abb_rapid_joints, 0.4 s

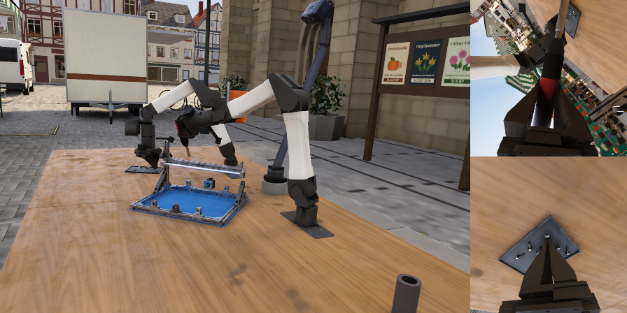R joints -13 24 99 57 90 -51, 379 -410 18, -1 0 -100, -61 79 1, 2. L joints 60 11 108 -15 94 42, 319 -181 207, 55 -80 -24, 54 56 -63, 31. Camera 655 1112 408, -39 -90 -21, -92 39 5
T_ROB_R: MoveAbsJ [-13.4,23.9,99.3,57.2,89.8,-51.1], vmax, fine, tool0;
T_ROB_R: g_MoveTo 2.4;
T_ROB_L: MoveAbsJ [59.8,11.2,107.7,-15.1,93.9,41.6], vmax, fine, tool0;
T_ROB_L: g_MoveTo 31.0;

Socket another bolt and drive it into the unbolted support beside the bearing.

T_ROB_R: MoveAbsJ [-13.4,22.6,97.6,60.5,89.3,-50.0], vmax, fine, tool0;
T_ROB_R: g_MoveTo 0.0;
T_ROB_L: g_MoveTo 21.0;
